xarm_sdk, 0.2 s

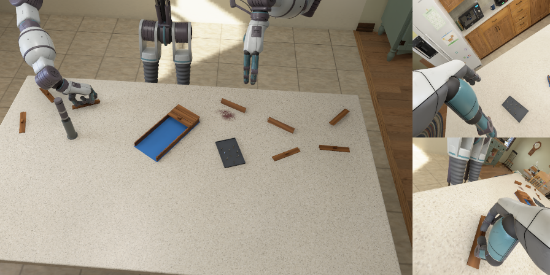R 357 -342 5, 0 0 -100, -36 93 0, 3, tips 24 40 133, 27 73 135, 9 54 86. L 520 417 440, 0 -1 -100, -100 0 0, 119, tips 21 14 152, 30 -130 154, 6 -130 154. Base. Camera 1633 339 1376, -63 -4 -77, -8 100 1
right.set_servo_cartesian([357.2, -342.0, 4.8, -180.0, 0.2, -159.0])
right.set_gripper_position(25)
right.move_thumb(24.5, 39.8, 133.0)
right.move_index(27.1, 73.5, 135.1)
right.move_middle(8.5, 53.9, 86.0)
left.set_servo_cartesian([520.2, 417.0, 439.7, 180.0, -0.3, -90.0])
left.set_gripper_position(850)
left.move_thumb(21.4, 13.5, 151.9)
left.move_index(29.9, -129.6, 153.6)
left.move_middle(5.7, -130.1, 154.5)
base.move(0.0, 0.0, 0.0)

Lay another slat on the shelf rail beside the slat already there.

right.set_servo_cartesian([357.2, -342.1, 16.0, -180.0, 0.1, -159.0])
right.set_gripper_position(0)
right.move_thumb(24.5, 45.9, 131.0)
right.move_index(27.8, 69.0, 133.3)
right.move_middle(8.6, 54.0, 82.0)
left.set_servo_cartesian([520.4, 416.7, 439.8, 180.0, -0.3, -90.0])
